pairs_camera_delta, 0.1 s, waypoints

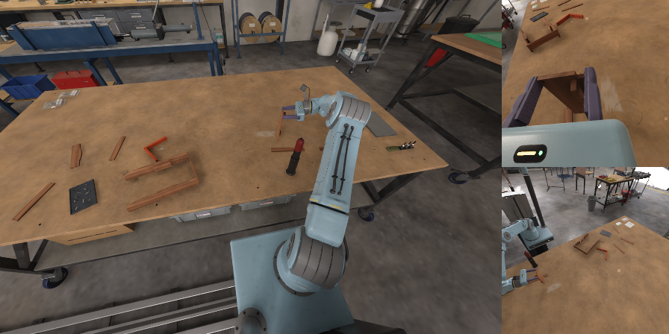R 165 -284 821, -99 4 14, 5 -80 60, 59. Base. Camera 675, 0 -61 -79

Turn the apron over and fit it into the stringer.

position x=-18 y=-12 z=+37 rotation rx=+0.3 ry=-2.1 rz=+8.3 grip=-8 | base forward=+0 left=+0 turn_left=+0.0
